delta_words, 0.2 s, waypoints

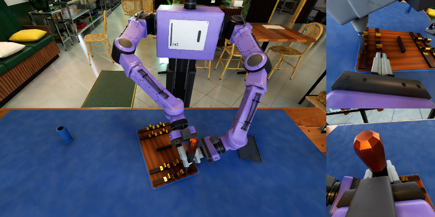R 114 509 273, 30 49 -82, -94 0 -34, 35. L 125 605 343, -87 46 -15, -17 0 98, 4. Base. Camera 634, 1 68 74, 100 -2 0

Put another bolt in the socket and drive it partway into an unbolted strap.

R left 1 down 4 tipaway 1 close 9 L down 4 tipaway 0 open 3 B500500500
